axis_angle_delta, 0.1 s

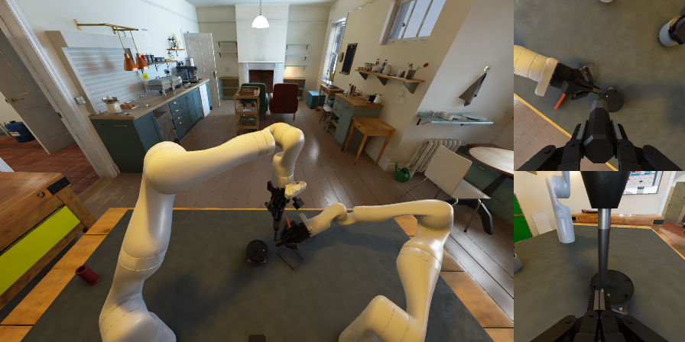R 393 -103 106, -24 90 -38, 97 25 0, 0. L 391 -83 328, 0 0 -100, -66 75 0, 32. Camera -72 0 843, 82 0 -58, 0 -100 0

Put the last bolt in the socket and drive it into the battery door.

right position: -0.9 2.4 -0.9; rotation: -0.97 -0.25 0.03 5.9
left position: 0.3 2.8 -0.7; rotation: -0.90 -0.28 0.34 0.2; gripper: 2.2
